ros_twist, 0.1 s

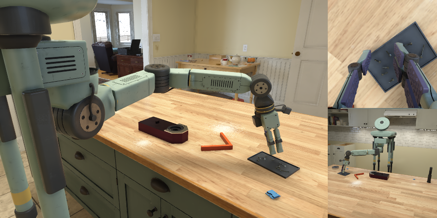R 828 -299 817, 21 -24 -95, -75 -66 0, 40. Base. Camera -4 -515 1222, 69 65 -32, 68 -73 -1

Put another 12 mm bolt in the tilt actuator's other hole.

twist: {linear: {x: -0.031, y: -0.015, z: 0.001}, angular: {x: 0.34, y: 0.44, z: 0.91}}
gripper: {position: 0.040}
cmd_vel: {linear: {x: 0.000, y: 0.000}, angular: {z: 0.00}}
